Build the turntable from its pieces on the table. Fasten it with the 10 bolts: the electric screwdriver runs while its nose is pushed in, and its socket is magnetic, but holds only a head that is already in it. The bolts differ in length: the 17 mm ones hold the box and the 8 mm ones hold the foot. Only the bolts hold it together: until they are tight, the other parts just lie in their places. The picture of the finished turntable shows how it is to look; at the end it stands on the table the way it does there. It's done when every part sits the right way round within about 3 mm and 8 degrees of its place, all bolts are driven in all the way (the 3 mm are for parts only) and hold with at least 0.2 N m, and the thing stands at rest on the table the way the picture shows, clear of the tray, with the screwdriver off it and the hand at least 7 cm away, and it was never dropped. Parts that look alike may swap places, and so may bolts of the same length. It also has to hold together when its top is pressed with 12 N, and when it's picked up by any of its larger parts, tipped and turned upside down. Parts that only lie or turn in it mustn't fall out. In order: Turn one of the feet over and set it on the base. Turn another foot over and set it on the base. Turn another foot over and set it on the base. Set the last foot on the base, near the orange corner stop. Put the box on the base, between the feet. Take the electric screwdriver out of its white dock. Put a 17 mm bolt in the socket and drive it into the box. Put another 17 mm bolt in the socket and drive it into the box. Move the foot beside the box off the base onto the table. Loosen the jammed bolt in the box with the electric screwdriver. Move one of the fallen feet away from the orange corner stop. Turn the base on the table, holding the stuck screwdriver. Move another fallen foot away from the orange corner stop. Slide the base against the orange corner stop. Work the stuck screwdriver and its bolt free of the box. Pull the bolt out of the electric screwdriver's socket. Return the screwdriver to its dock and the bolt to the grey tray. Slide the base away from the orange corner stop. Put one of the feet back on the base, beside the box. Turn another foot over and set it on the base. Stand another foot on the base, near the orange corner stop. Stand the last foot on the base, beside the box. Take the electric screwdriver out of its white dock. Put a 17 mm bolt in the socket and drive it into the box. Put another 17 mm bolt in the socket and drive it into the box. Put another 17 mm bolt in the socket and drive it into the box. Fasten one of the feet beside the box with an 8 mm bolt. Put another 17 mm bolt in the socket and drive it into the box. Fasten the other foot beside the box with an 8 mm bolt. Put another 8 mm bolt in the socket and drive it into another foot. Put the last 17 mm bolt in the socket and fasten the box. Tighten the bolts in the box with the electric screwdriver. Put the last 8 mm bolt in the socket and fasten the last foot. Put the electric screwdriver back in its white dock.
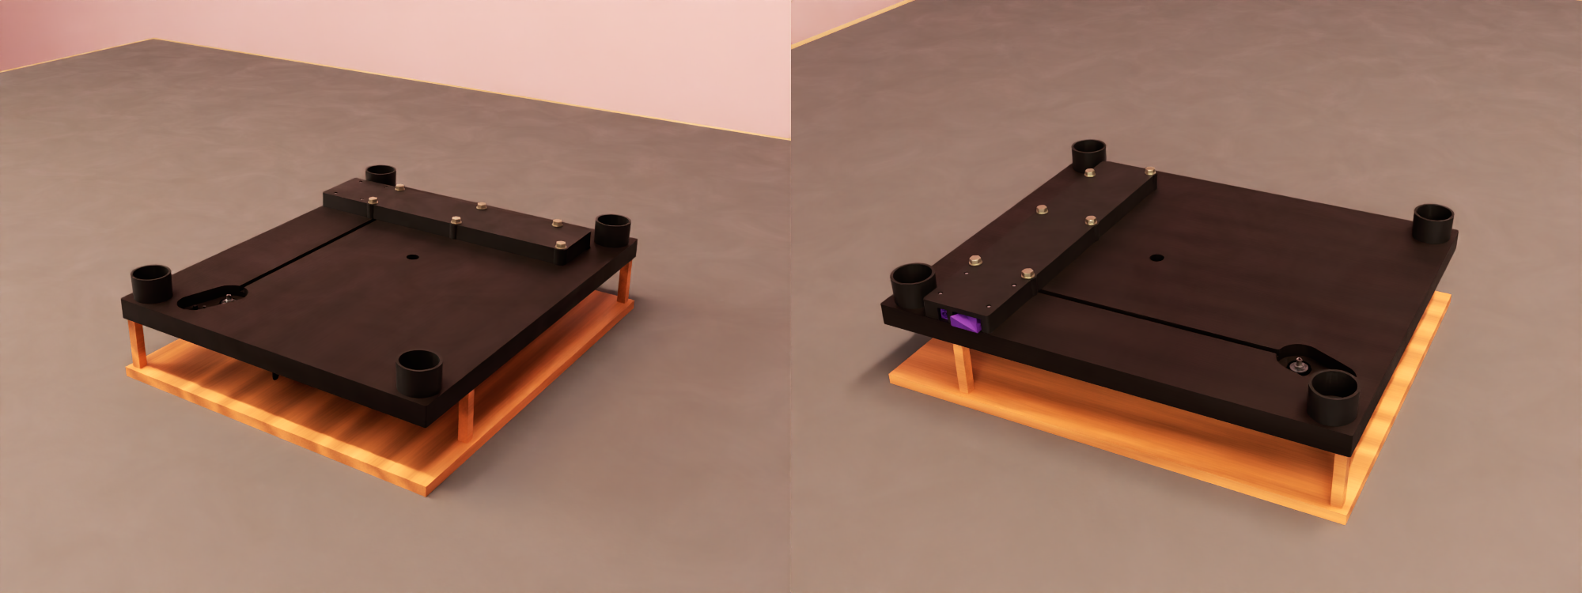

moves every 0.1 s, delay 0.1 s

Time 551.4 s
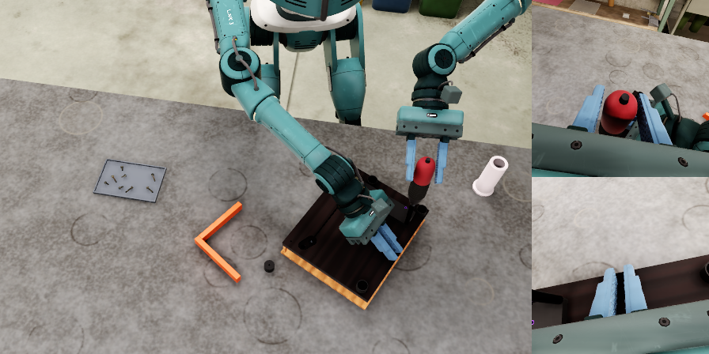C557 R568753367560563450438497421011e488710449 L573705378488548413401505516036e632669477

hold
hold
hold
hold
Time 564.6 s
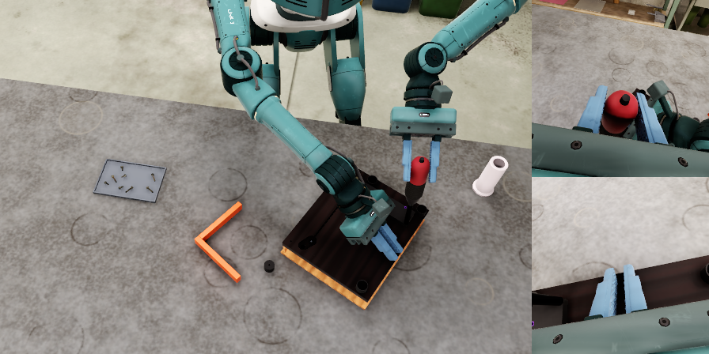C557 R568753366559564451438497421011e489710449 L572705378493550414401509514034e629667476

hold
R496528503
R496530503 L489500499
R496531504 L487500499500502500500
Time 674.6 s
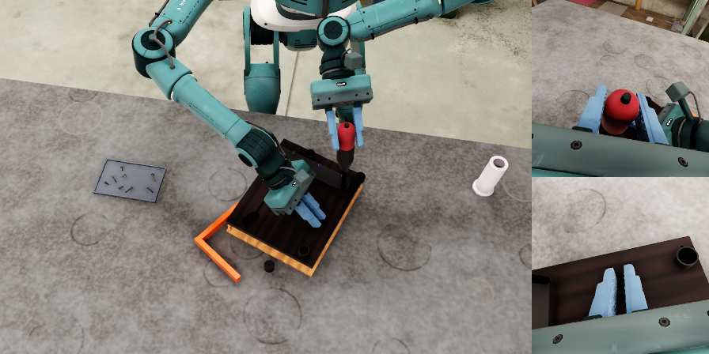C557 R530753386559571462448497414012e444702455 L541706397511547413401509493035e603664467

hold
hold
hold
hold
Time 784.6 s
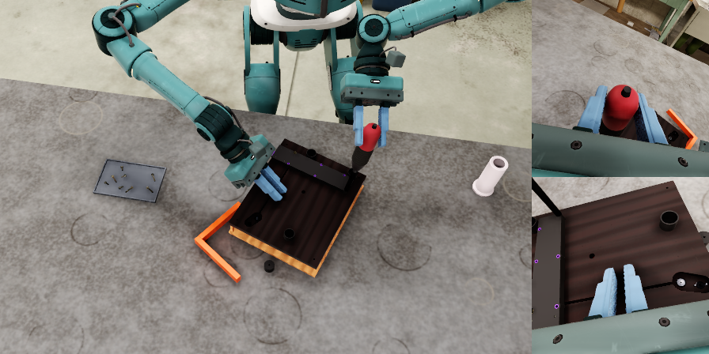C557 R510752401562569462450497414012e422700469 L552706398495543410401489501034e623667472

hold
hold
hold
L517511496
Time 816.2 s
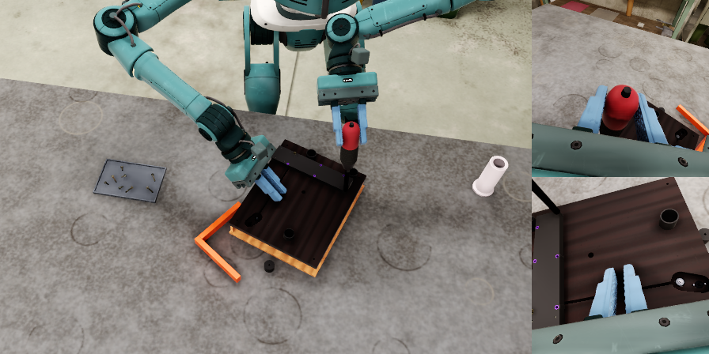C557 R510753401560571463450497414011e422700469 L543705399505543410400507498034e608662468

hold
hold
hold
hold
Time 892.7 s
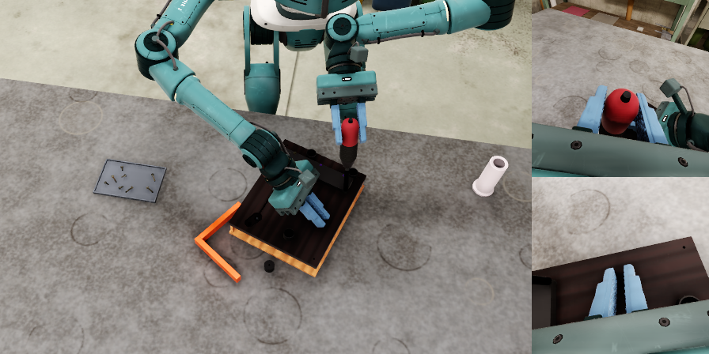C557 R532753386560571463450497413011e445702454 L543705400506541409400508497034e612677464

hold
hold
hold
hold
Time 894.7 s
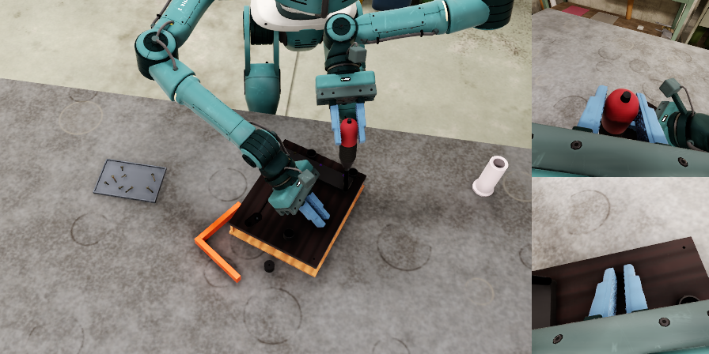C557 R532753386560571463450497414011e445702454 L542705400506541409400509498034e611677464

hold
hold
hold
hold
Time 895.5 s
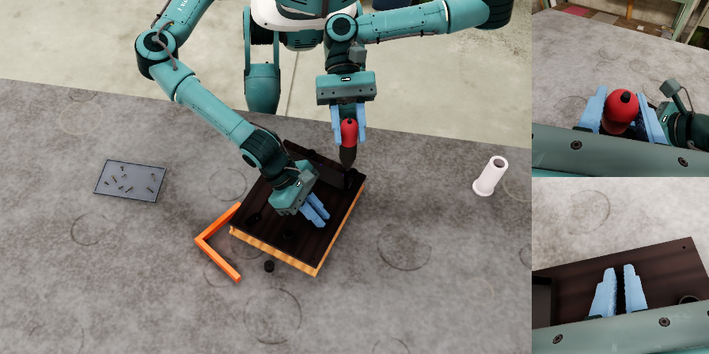C557 R532753386560571463450497414011e445702454 L542705400506541409400509498034e611677464

L497503497502500500500
hold
hold
hold
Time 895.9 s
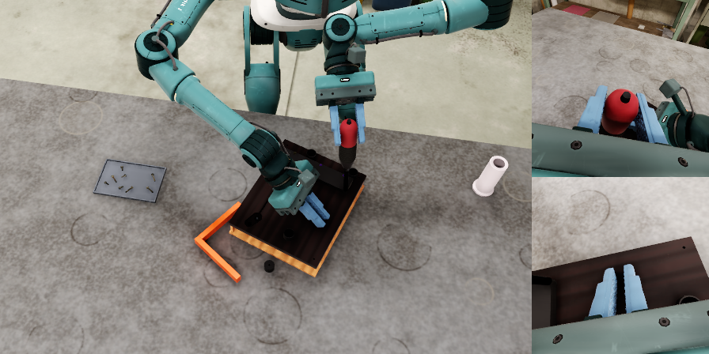C557 R532753386560571463450497414011e445702454 L542705399506542409400509497033e610677463

L497503498
hold
hold
hold
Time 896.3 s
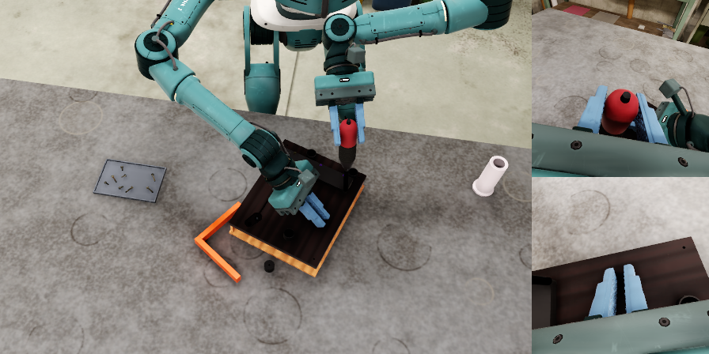C557 R532753386560571463450497414011e445702454 L542705399507542409400510497034e610677463

hold
hold
hold
hold
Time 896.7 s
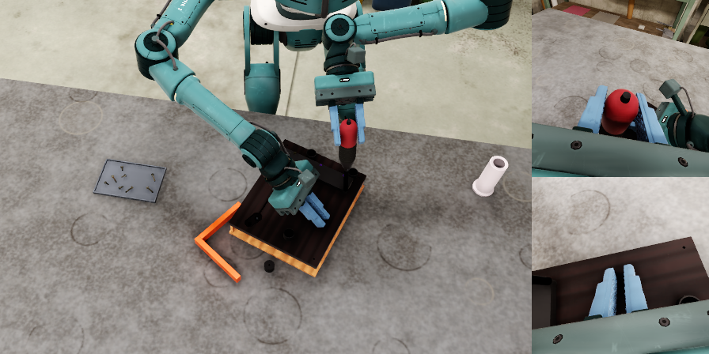C557 R532753386560571463450497414011e445702454 L542705399506542409400510497034e610677463

hold
hold
hold
hold
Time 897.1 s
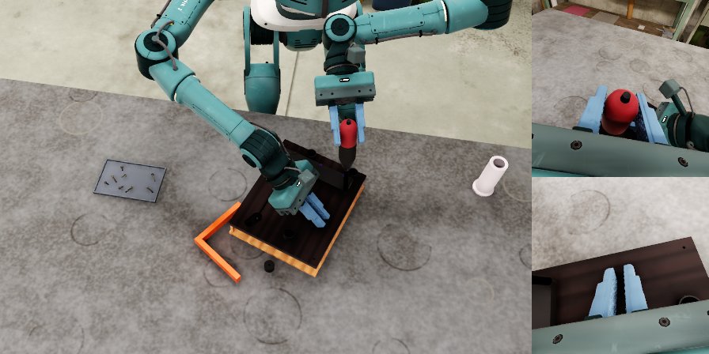C557 R532753386560571463450497414011e445702454 L542705399507542409400510497034e610677463

hold
L496504498502500500500
L495504498
hold
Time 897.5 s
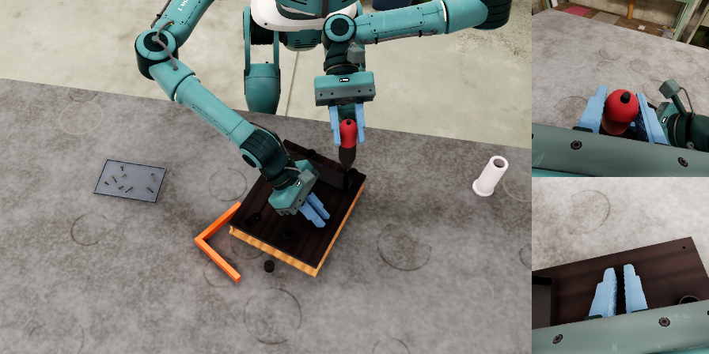C557 R532753386560571463450497414011e445702454 L542705399507542409401510497034e609676463

hold
hold
hold
hold
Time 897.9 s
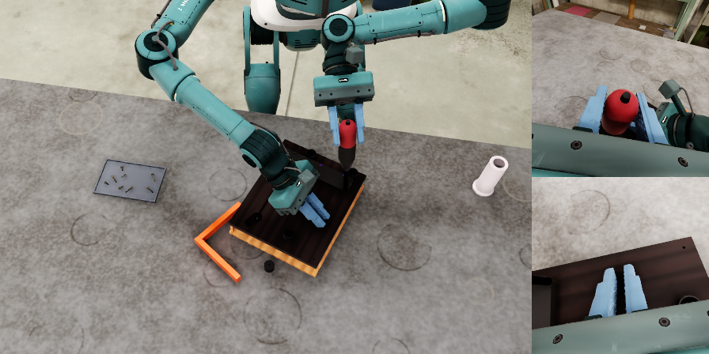C557 R532753386560571463450497414011e445702454 L542705399508542409401510496034e609676463

hold
hold
hold
hold
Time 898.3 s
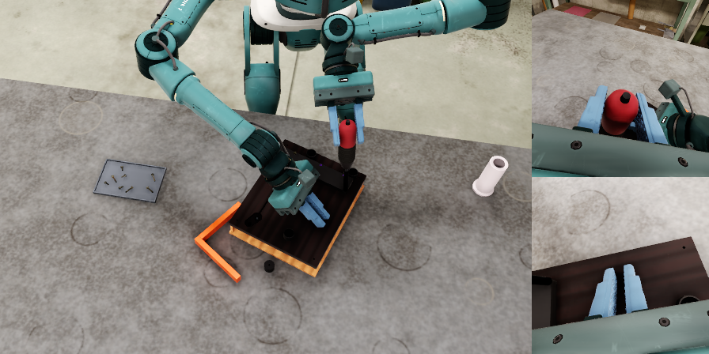C557 R532753386560571463450497414011e445702454 L542705399507542409401510496034e609676463

hold
hold
hold
hold
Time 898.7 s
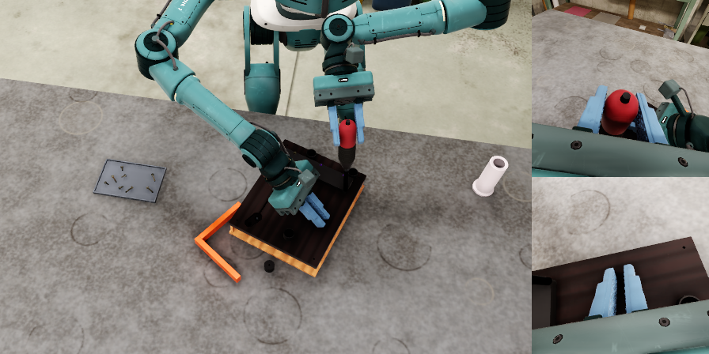C557 R532753386560571463450497414011e445702454 L542705399507541409401510497034e609676463

hold
L495505498503501500500
L495505498
L495505498
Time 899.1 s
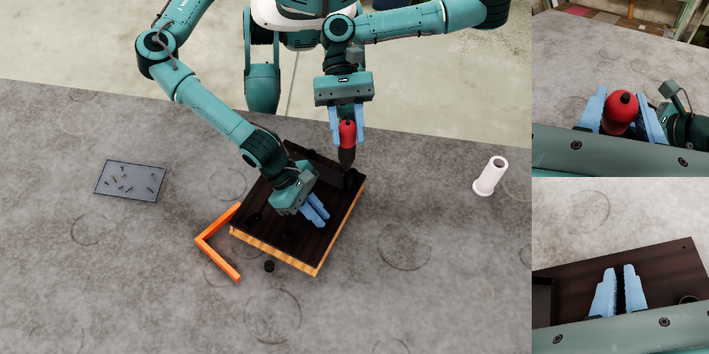C557 R532753386560571463450497414011e445702454 L542705399507542409401511497034e609676463

L495505498503501500500
hold
hold
hold
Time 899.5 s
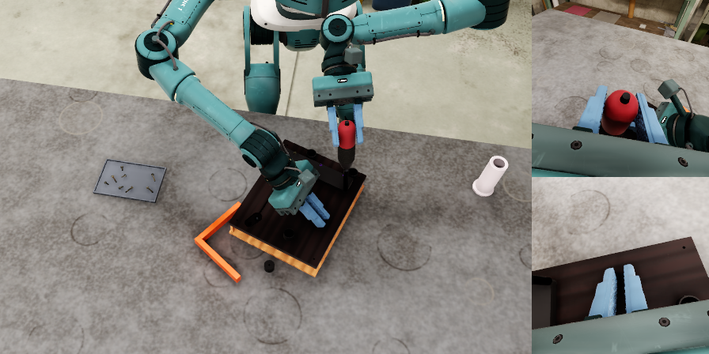C557 R532753386560571463450497414011e445702454 L541705399508542410401511497034e608676463

hold
hold
hold
hold
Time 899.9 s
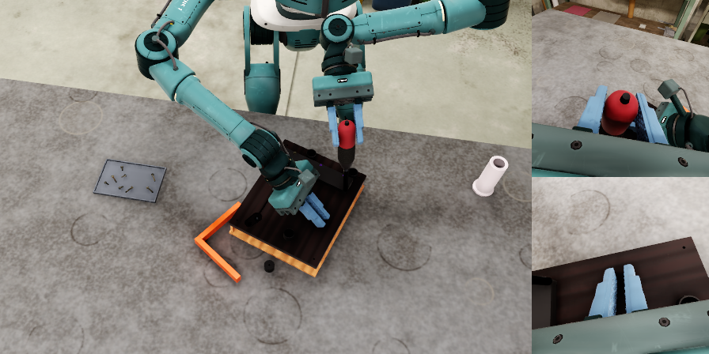C557 R532753386560571463450497414011e445702454 L541705399508542410401511497034e608676463

hold
hold
hold
hold
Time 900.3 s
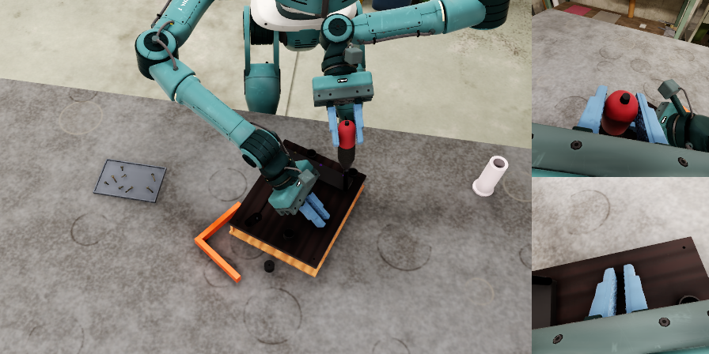C557 R532753386560571463450497414011e445702454 L541705398508542410401511497034e609676463

hold
hold
L495505498
L494505498503500500500
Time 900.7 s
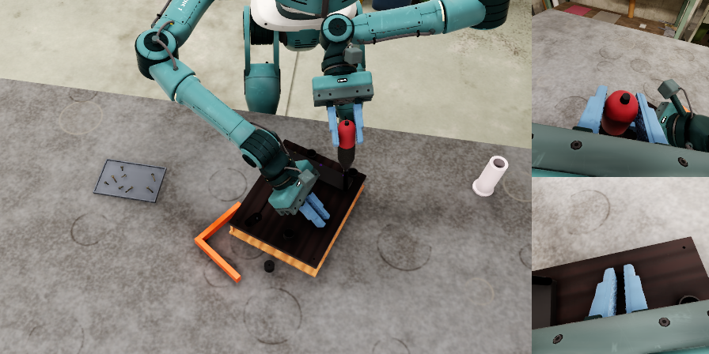C557 R532753386560571463450497414011e445702454 L541705398508542410401511497034e608676463

L493504498
L493504498503501500500
hold
hold
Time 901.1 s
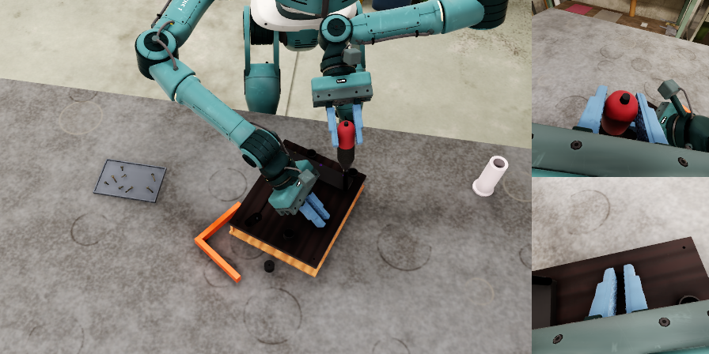C557 R532753386560571463450497414011e445702454 L541705398508543410401512496034e608676463

hold
hold
L494505498
L494504499
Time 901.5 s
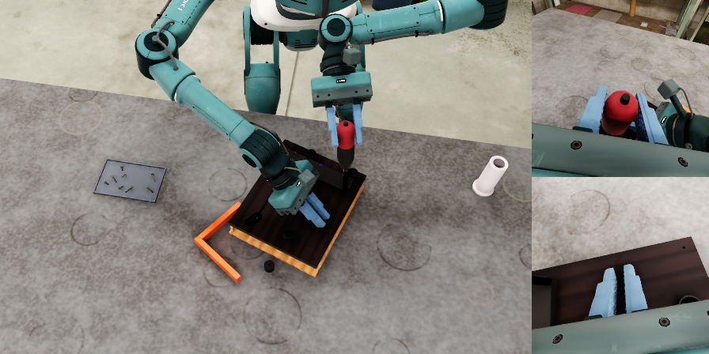C557 R532753386560571463450497414011e445702454 L541705398508543410401512497034e608676463

hold
L494505498
hold
hold
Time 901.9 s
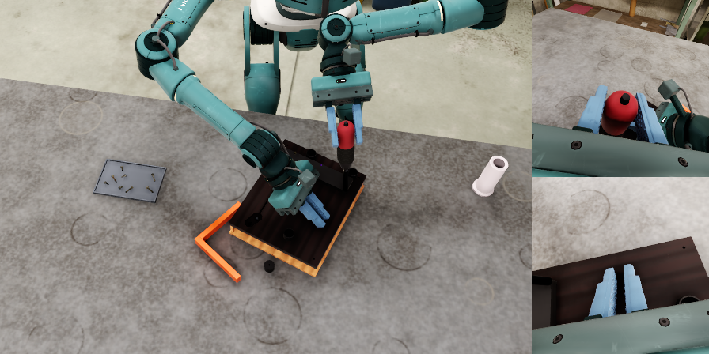C557 R532753386560571463450497414011e445702454 L541705398508543410401512496034e608676463

L494505499
hold
L494505498502501500500
L493505498
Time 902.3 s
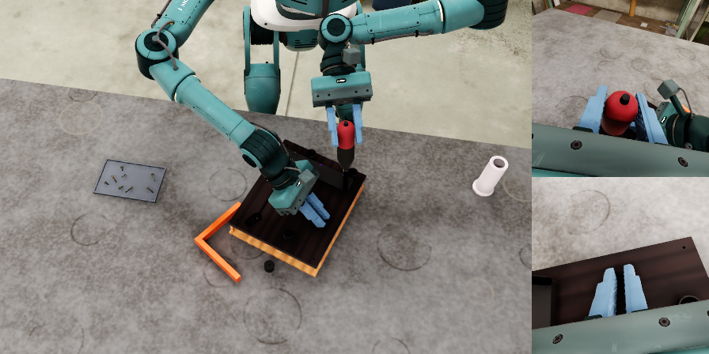C557 R532753386560571463450497414011e445702454 L541705398508543410401512496034e607676463

L493504498503501499500
L492504498
L493504499
hold
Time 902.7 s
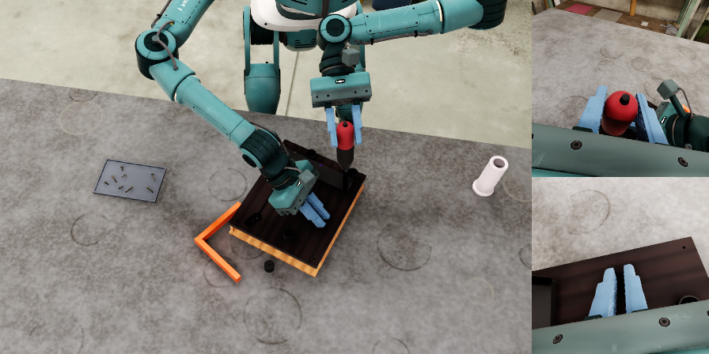C557 R532753386560571463450497414011e445702454 L541705398509544411401513496034e607676463

hold
hold
hold
hold
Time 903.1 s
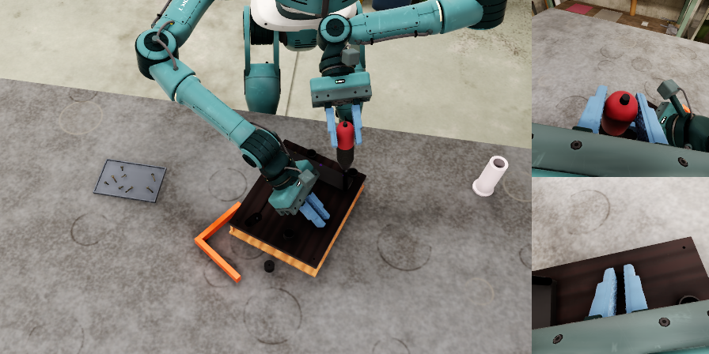C557 R532753386560571463450497414011e445702454 L541705398509544411401513496034e607676463

hold
hold
hold
hold
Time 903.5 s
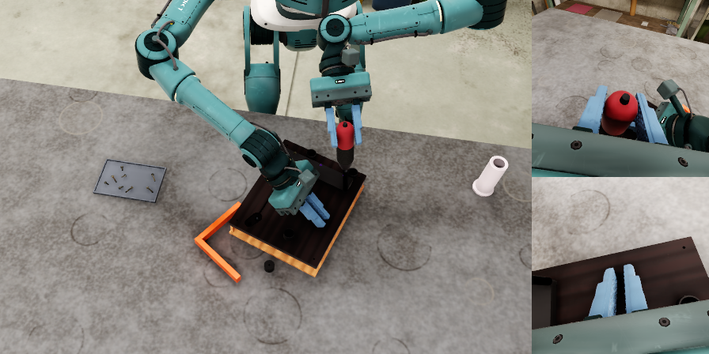C557 R532753386560571463450497414011e445702454 L541705398509544411401513496034e607676463

hold
hold
L493504499
L492505498
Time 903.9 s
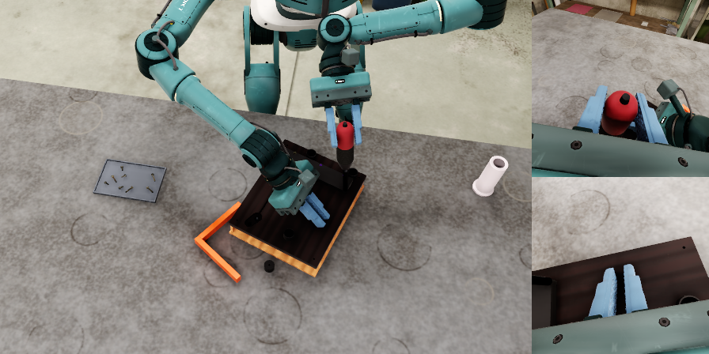C557 R532753386560571463450497414011e445702454 L541705398509544410401513496034e607676463

L492505498503501499500
L491505498503501499500
hold
hold
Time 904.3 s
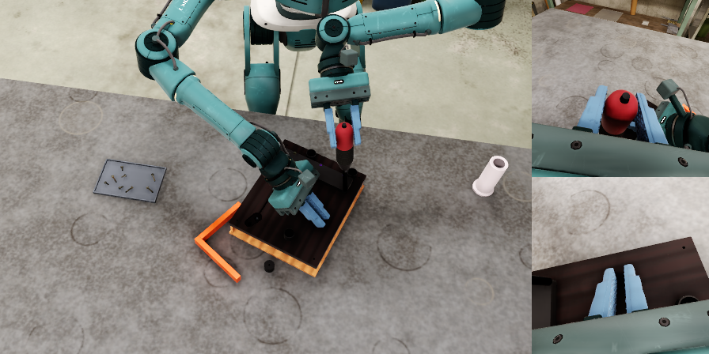C557 R532753386560571463450497414012e445702454 L540705398510544411401514496034e606676463

hold
hold
hold
hold
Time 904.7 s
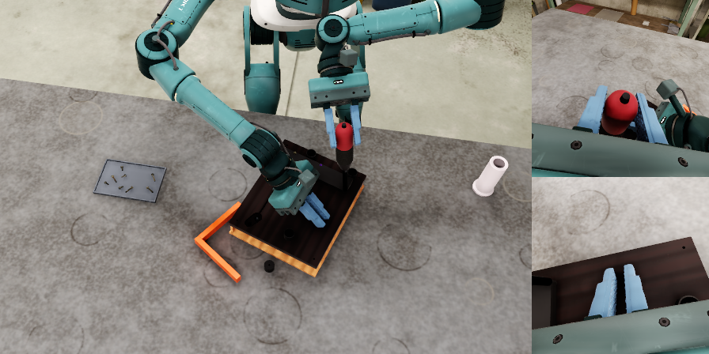C557 R532753386560571463450497414012e445702454 L540705398510544411401514496034e606676463

hold
hold
hold
hold
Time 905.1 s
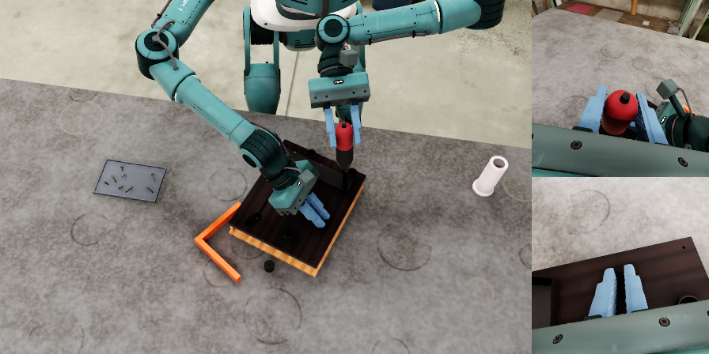C557 R532753386560571463450497414012e445702454 L540705398510544411401514496034e606676463

hold
hold
hold
L492505499503501499500
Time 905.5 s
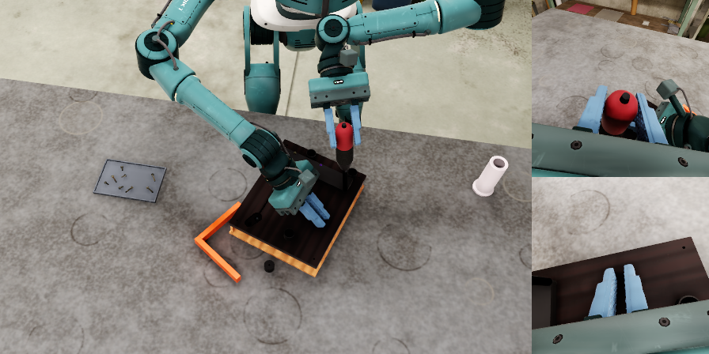C557 R532753386560571463450497414012e445702454 L540705398510544411401514496034e606676463

L491505498
L490505498504501499500
hold
hold
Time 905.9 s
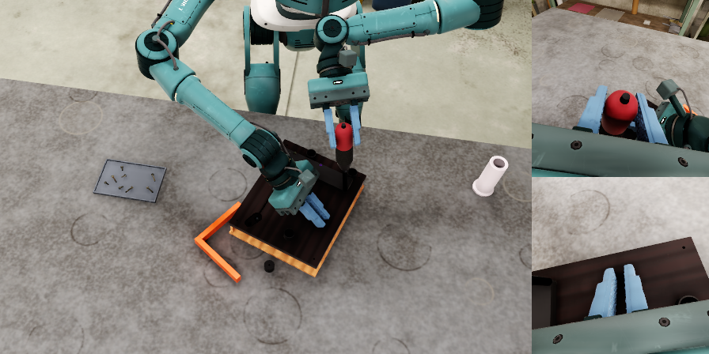C557 R532753386560571463450497414012e445702454 L540705397511545411401514495034e605676462

L491504499502502499500
hold
hold
hold
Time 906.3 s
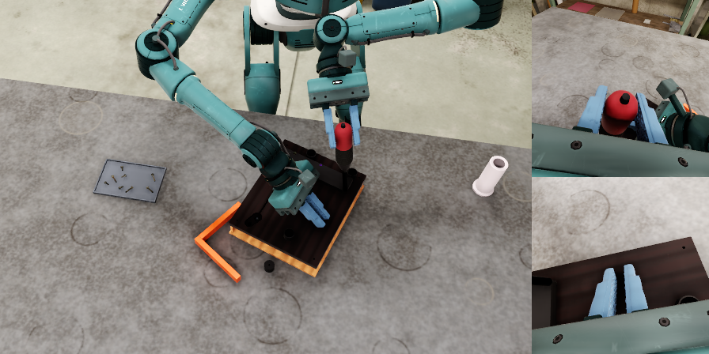C557 R532753386560571463450497414012e445702454 L540705398511545411401514496034e605676462

hold
hold
hold
hold
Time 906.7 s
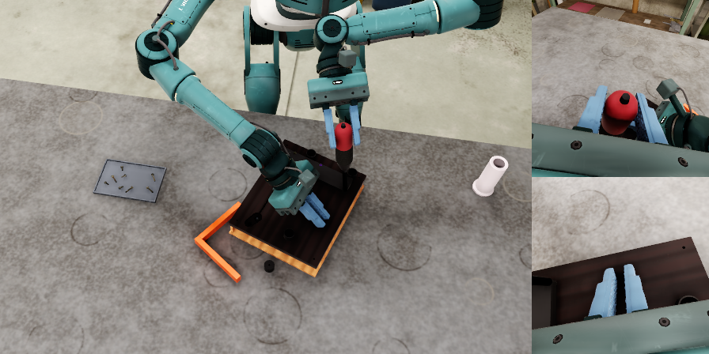C557 R532753386560571463450497414012e445702454 L540705398510545411401514496034e605676462

hold
hold
hold
L491504498
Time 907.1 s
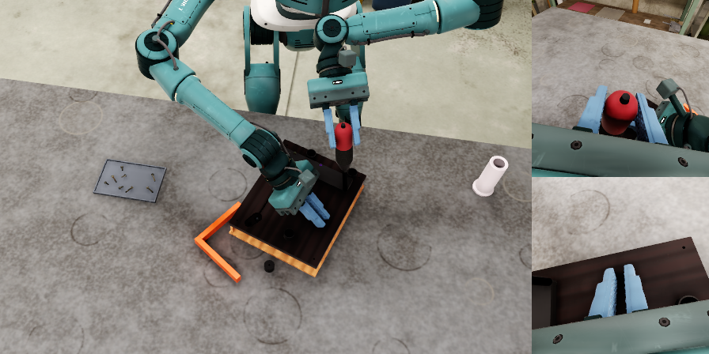C557 R532753386560571463450497414012e445702454 L540705398511545411401514496034e605676462

L490505498
L490505498
L489506498503501499500
L489505498
